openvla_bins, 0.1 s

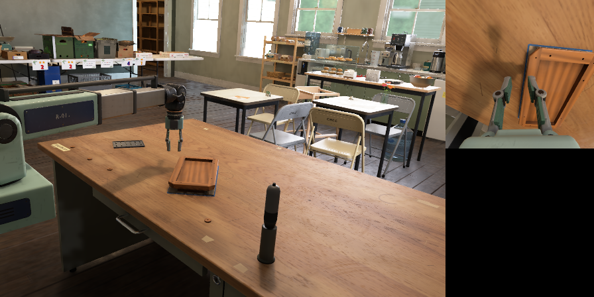R -203 -5 1551, -5 95 31, 99 2 11, 32. Base. Camera 578, 6 -95 -31

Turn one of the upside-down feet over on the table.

111 126 134 129 126 127 84 128 128 128
